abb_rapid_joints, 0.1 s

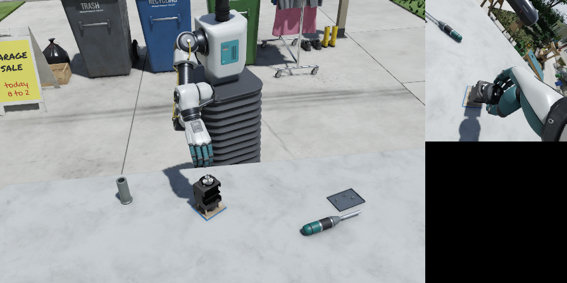R joints 42 18 107 17 -105 5, 562 -318 974, 1 -1 -100, 100 -2 1, 56, tips 14 11 124, 21 82 126, 4 83 126, -12 77 121, -28 80 109. Torso joints 288. Base. Camera 1513 -625 1750, -77 28 -58, 38 92 -6
MoveAbsJ [41.6,17.8,106.8,17.1,-105.5,5.1], vmax, fine, tool0;
g_MoveTo 56.3;
Set_thumb [14.3,11.5,124.1];
Set_index [21.1,82.3,125.7];
Set_middle [3.9,83.2,125.8];
Set_ring [-12.1,77.4,121.4];
Set_little [-27.8,79.6,109.3];
Set_torso [287.8];
Set_base [0.0,0.0,0.0];

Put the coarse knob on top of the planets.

MoveAbsJ [43.6,11.8,101.9,3.6,-103.3,8.8], vmax, fine, tool0;
g_MoveTo 41.3;
Set_thumb [15.5,18.5,124.2];
Set_index [21.3,78.6,125.3];
Set_middle [4.0,80.8,125.2];
Set_ring [-12.1,77.2,121.3];
Set_little [-27.7,79.5,109.3];
Set_base [0.1,-0.2,0.0];
